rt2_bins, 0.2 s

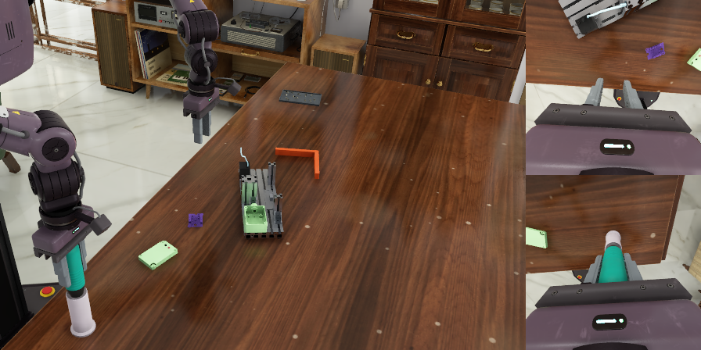R 454 -238 150, 0 -1 -100, -1 -100 1, 36. L 456 298 173, 0 0 -100, -1 -100 0, 36. Base. Camera 1027 -837 873, -28 79 -54, 93 36 4

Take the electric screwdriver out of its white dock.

0 128 127 133 128 128 128 194 128 128 128 128 128 128 173 128 128 128
